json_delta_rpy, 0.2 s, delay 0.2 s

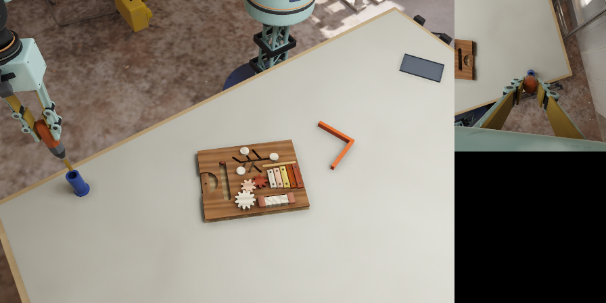R 352 -1006 307, 8 -3 -100, -46 -89 -1, 33. Base. Camera 1098 -936 1103, -47 29 -83, 54 84 -1

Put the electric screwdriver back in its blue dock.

{"arm": {"position": {"x": 0.0, "y": -0.1, "z": -0.4}, "grip": 0.00}}
